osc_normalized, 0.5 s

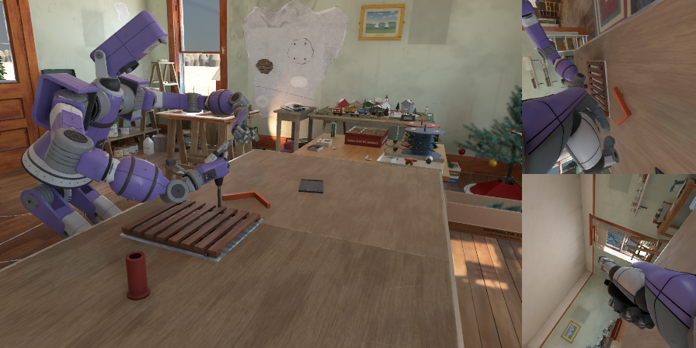R 572 -132 962, -6 95 32, 99 3 11, 0, tips 67 95 79, 21 34 77, 6 29 64, -11 28 60. L 605 191 927, 75 -33 -58, 51 84 19, 3, tips 17 -34 107, 18 -60 108, 6 -44 74, -10 -40 66. Base. Camera 903 -1244 1237, -17 94 -29, 98 18 2

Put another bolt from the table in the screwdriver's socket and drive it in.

[0.001, -0.002, 0.022, 0.000, 0.000, 0.000, 1.00, 0.000, 0.000, 0.000, 0.000, 0.000, 0.000, 0.000, 0.000, 0.000, 0.000, 0.000, 0.000, 0.000, 0.000, 0.000, 0.000, 0.000, 0.000, 0.94, 0.000, 0.000, 0.000, 0.000, 0.000, 0.000, 0.000, 0.000, 0.000, 0.000, 0.000, 0.000, 0.000, 0.000, 0.000]
